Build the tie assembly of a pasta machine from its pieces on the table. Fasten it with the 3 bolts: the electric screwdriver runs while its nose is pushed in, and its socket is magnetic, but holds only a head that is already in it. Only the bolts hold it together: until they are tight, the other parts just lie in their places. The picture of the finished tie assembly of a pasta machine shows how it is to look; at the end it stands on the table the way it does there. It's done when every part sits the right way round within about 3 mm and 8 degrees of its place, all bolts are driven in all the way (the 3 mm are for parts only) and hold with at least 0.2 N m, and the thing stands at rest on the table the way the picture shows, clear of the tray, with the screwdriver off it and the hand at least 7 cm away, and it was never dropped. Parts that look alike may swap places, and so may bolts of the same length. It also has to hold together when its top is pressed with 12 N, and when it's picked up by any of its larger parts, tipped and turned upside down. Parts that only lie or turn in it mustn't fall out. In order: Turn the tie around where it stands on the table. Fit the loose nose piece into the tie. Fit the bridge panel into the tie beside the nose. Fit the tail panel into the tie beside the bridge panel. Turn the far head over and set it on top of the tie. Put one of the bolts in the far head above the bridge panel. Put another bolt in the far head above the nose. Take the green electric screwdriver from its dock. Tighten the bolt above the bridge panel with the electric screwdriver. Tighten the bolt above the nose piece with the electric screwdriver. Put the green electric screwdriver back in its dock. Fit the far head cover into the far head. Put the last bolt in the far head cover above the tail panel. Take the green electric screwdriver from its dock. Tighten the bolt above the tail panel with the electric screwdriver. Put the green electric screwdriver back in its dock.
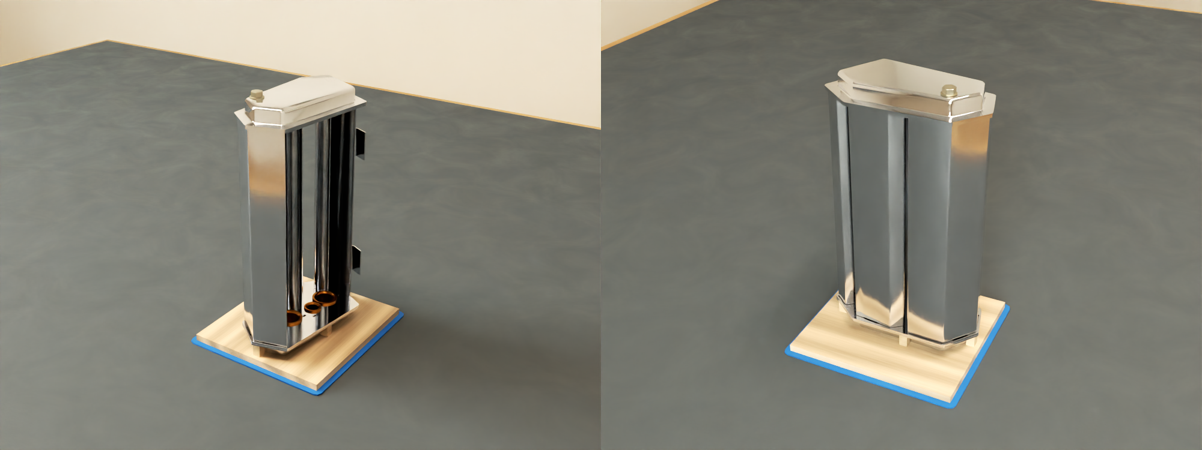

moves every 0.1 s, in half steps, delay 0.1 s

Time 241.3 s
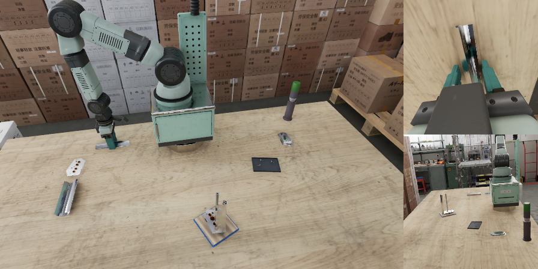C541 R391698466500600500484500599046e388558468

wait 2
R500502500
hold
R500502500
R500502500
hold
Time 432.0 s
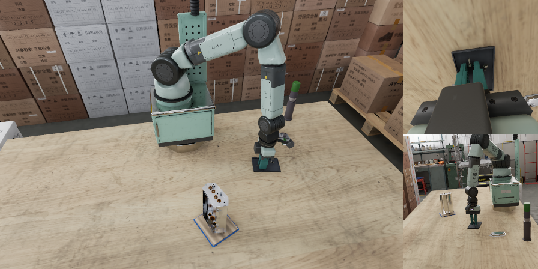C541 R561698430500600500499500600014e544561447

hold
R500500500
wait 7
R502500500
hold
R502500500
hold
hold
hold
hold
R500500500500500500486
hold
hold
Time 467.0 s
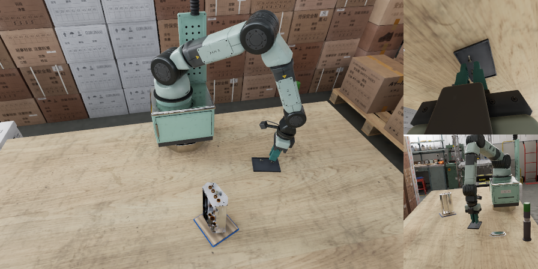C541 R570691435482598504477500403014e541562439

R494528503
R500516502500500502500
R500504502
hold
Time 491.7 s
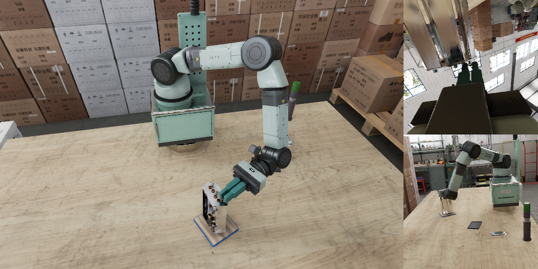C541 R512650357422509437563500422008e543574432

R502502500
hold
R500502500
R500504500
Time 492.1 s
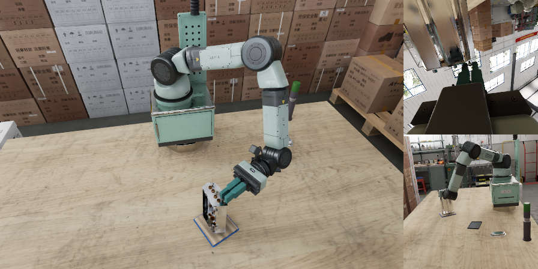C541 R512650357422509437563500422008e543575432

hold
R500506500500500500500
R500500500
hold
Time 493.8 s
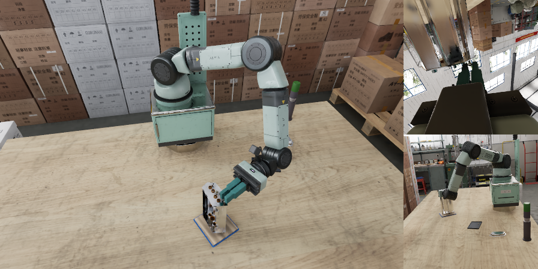C541 R512650356422509437563500422008e543575432

hold
R500502500
R500504500
hold
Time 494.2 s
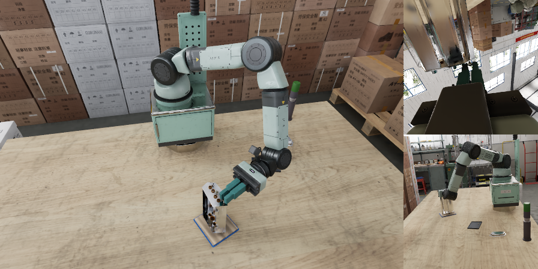C541 R512650356422508438563500422008e543575431

R500500500
hold
hold
hold
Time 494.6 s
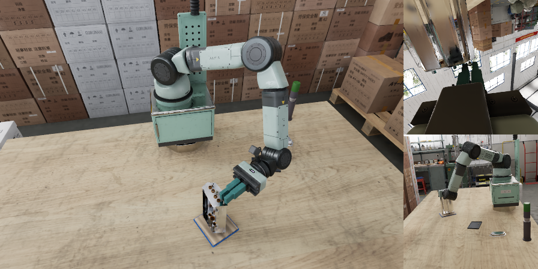C541 R512650356422509437563500422008e543575431

hold
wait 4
R500498500
hold
R498498502
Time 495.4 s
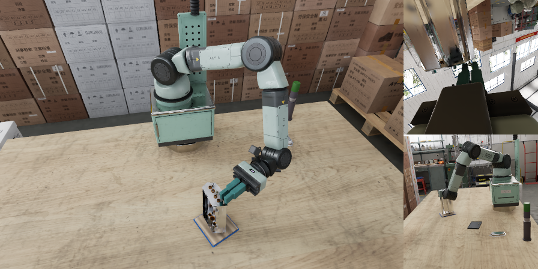C541 R512650356422509437563500422008e543575431

R499500504
hold
R500502502
hold
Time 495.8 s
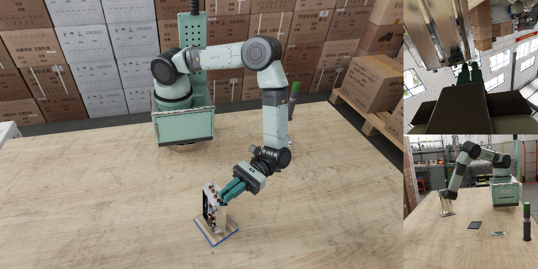C541 R512650357422509437563500422008e543574432

R500502500
R500504500
R500504500
R500506500
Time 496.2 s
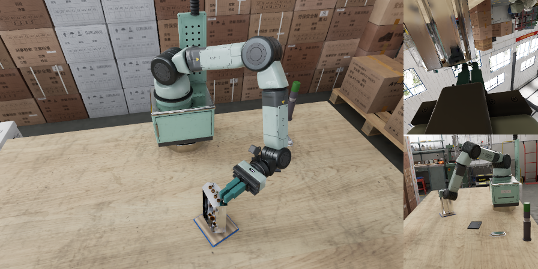C541 R512650357422508438563500422008e543575432

R500500500
hold
hold
hold
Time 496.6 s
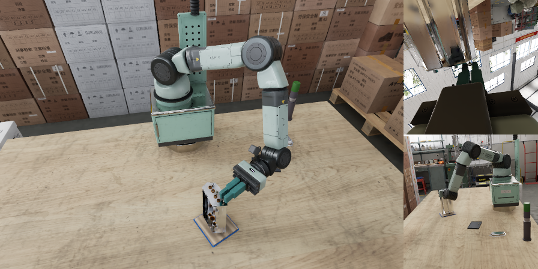C541 R512650357422509437563500422008e543575432

hold
hold
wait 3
R500498500
R500496498
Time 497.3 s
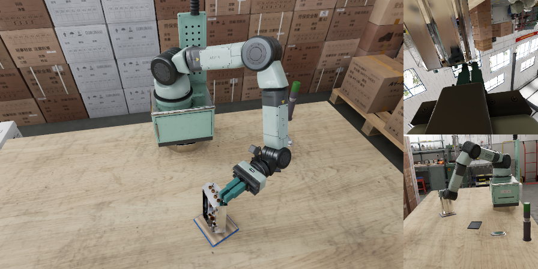C541 R512650357422509437563500422008e543575432

R502498498
hold
hold
R500502500
R502504500
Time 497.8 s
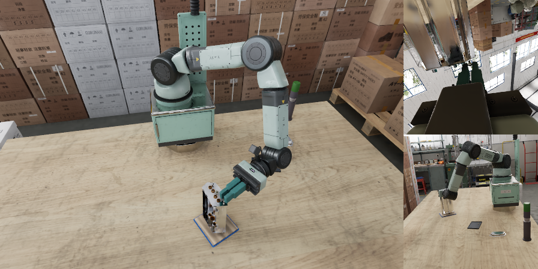C541 R512650356422509438563500422008e543575432

R502504500
hold
R500504500
R500506500
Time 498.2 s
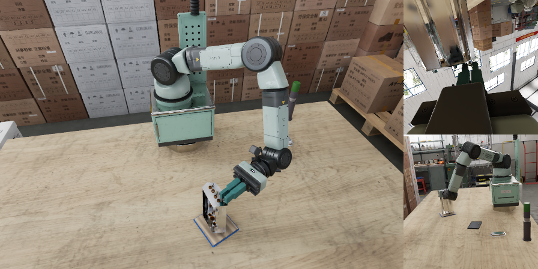C541 R512650356422508438563500422008e543575432

R500500500500500500500
hold
hold
hold
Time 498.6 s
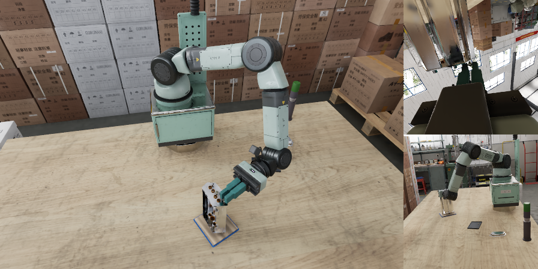C541 R512650356422508438563500422008e543575432

hold
hold
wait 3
R502498500502500500500
R500498500
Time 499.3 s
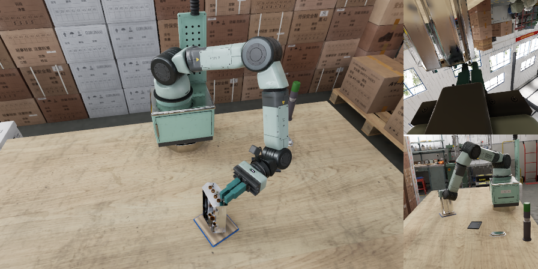C541 R512650356422508438563500422008e543575432

R498498500
R496500501
hold
R498502500
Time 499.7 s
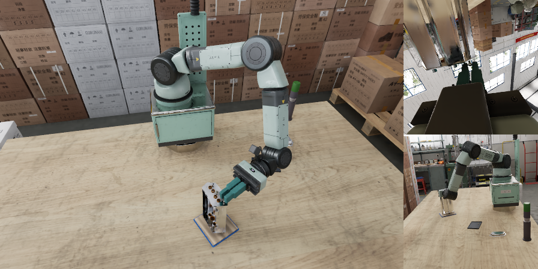C541 R512650356422509438563500422008e543574432

R500504500
R500504500
R500504500
hold
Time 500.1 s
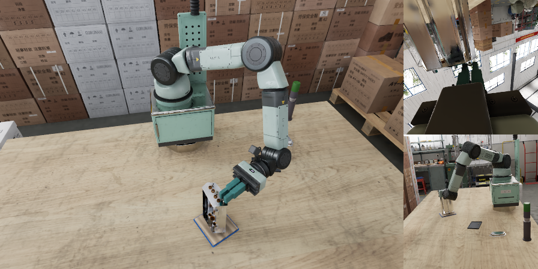C541 R512650357422508438563500422008e543575432

R500500500
hold
hold
hold
hold
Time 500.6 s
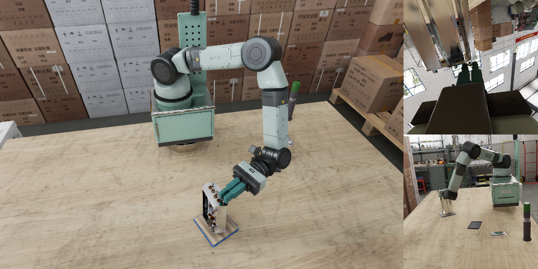C541 R512650356422509438563500422008e543575432

hold
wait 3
R500498500
hold
R502498502
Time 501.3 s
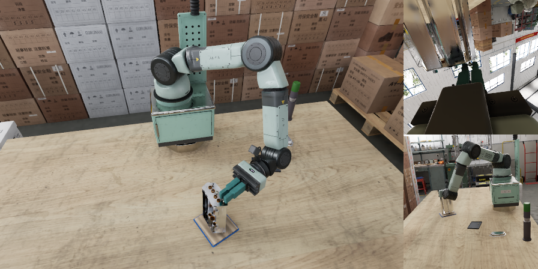C541 R512650356422509438563500422008e543574432

R504498501
R502500502
R500502502
R500504500
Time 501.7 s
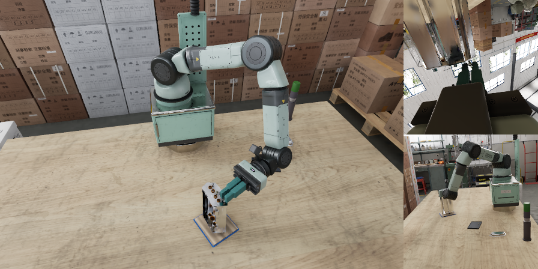C541 R512650357422509438563500422008e543574432

R500504500
R500504500
R500504500
R500500500500500500500
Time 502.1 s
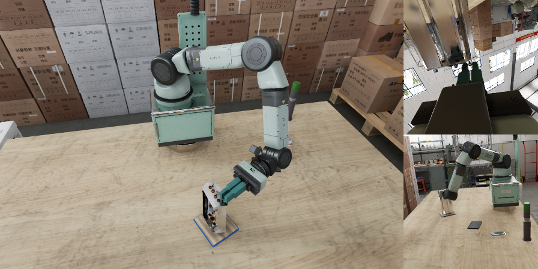C541 R512650357422508438563500422008e543575432

hold
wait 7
R500498500500500498500
R500496498
R499498496
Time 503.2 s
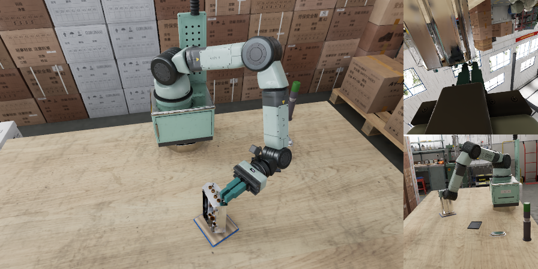C541 R512650357422509438563500422008e543574432

R501500496
R502502498
hold
R500502500
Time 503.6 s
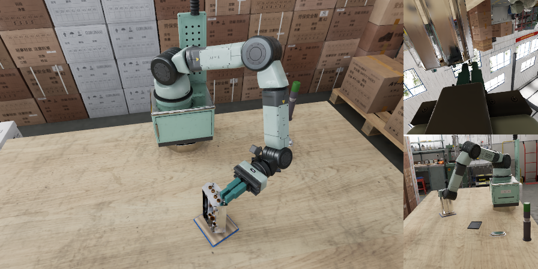C541 R513650356422509438563500422008e543575432

R500504500
hold
R500504500
R500506500
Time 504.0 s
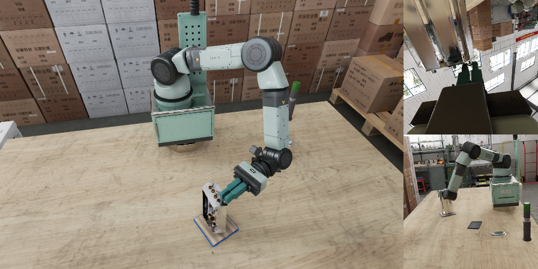C541 R513650356422508438563500422008e543575431

R500500500500500500500
hold
hold
hold
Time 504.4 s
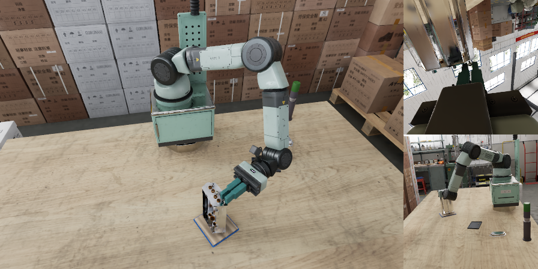C541 R513650356422508438563500422008e543575432

hold
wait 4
R498498500502498500500
hold
R498498500
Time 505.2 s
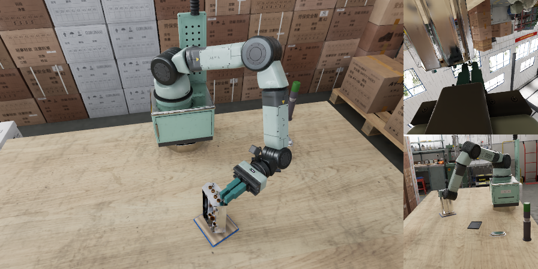C541 R512650356423509437563500422008e543575432

R496498501
R496500501
R498502500
hold
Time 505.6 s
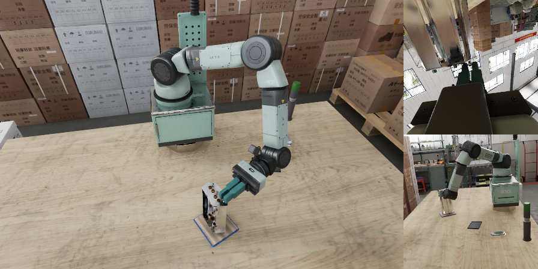C541 R512650356423509437563500423008e543574432

R500502500
R500504500
R500504500
R500504500
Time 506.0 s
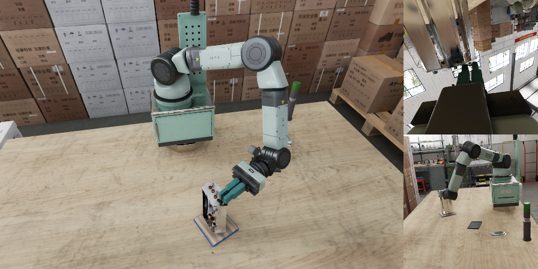C541 R512651356423509437563500423008e543575432

hold
R500502500
R500502500
R500504498
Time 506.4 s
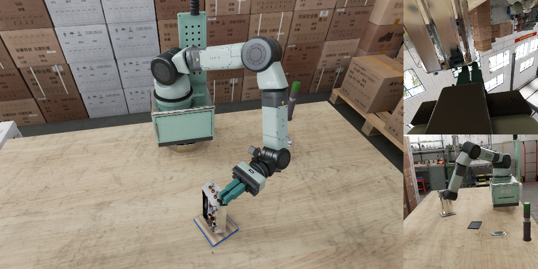C541 R512651356423509437563500423008e543575431

R500504498
R500504500
hold
hold
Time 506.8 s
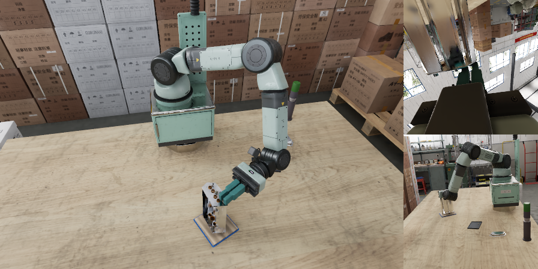C541 R512652356423509437563500422008e543576431

R500504500
hold
R500500500500500500500
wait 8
R500502500
hold
R500502502
hold
R498502500
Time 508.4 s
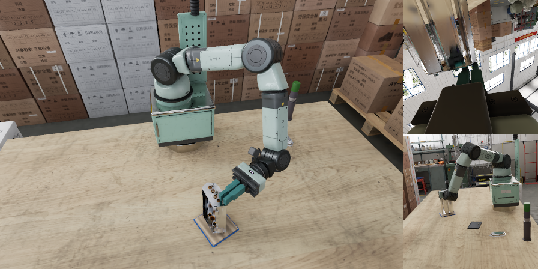C541 R512652356423508437563500422008e543576431

hold
R498502498
R500502498
hold
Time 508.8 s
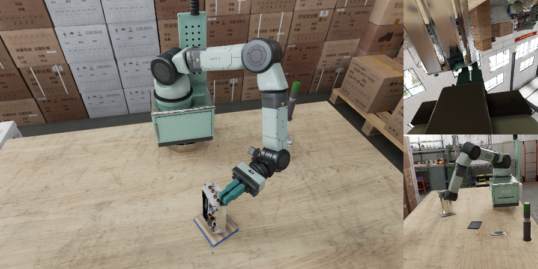C541 R512652356423508437563500422008e543576431

R502502498
hold
hold
R502502500
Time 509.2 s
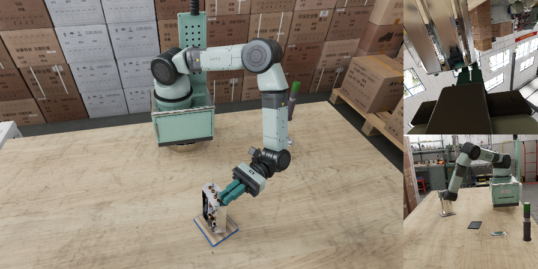C541 R512652356423508437563500422008e543576431

R502502502
R500502502
hold
R496502503
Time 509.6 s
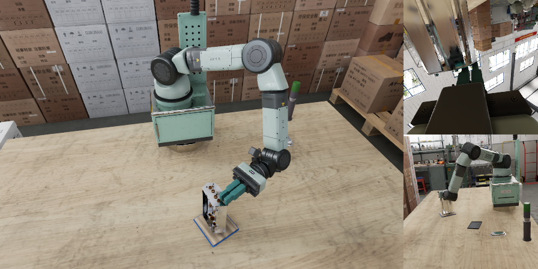C541 R512652356423508437563500423008e543576431

R496502501
R500500500500500500500
hold
hold
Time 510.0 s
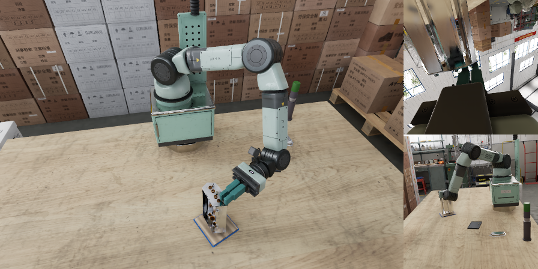C541 R512652356423508437564500423008e543576431

hold
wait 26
R500500500500500500509
hold
hold
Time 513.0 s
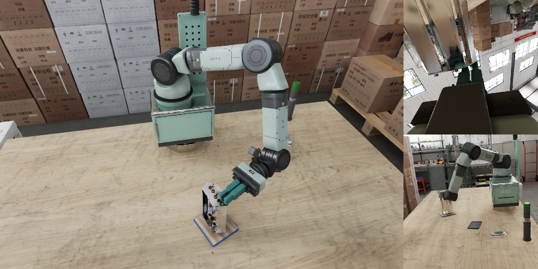C541 R512652356423508437563500423008e543576431

hold
R500500500500500500514
R500500500500500500503
hold
